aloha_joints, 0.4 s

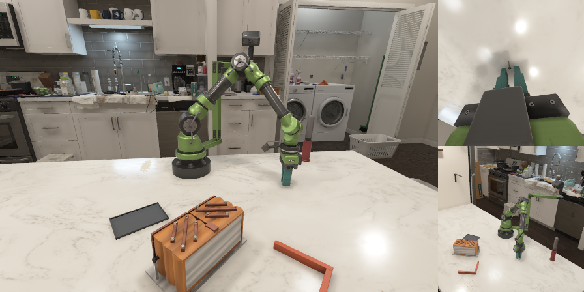R joints -49 39 -35 109 19 50 -51, 377 145 14, 0 0 -100, 55 -84 0, 16. Camera 634 -599 417, -59 74 -33, 78 62 0
[-0.857, 0.674, -0.619, 1.905, 0.339, 0.869, -0.895, 0.17]

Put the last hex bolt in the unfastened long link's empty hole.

[-0.856, 0.676, -0.616, 1.906, 0.343, 0.862, -0.893, 0.20]
